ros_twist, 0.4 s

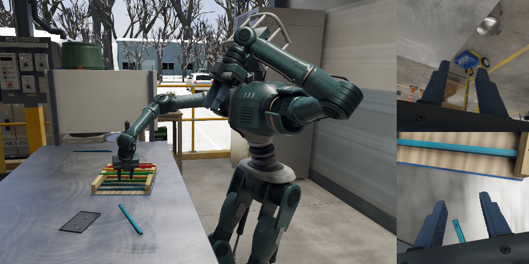R 550 -276 879, -4 -39 -92, -99 10 0, 42. L 440 298 1280, 52 0 -86, 0 100 0, 34. Base. Camera 851 987 1387, -46 -86 -22, -88 47 1

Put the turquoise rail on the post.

right_twist: {linear: {x: 0.000, y: 0.000, z: 0.000}, angular: {x: -0.02, y: -0.01, z: 0.00}}
right_gripper: {position: 0.042}
left_twist: {linear: {x: 0.000, y: 0.000, z: 0.000}, angular: {x: 0.00, y: 0.00, z: 0.00}}
left_gripper: {position: 0.034}
cmd_vel: {linear: {x: 0.004, y: -0.006}, angular: {z: 0.380}}
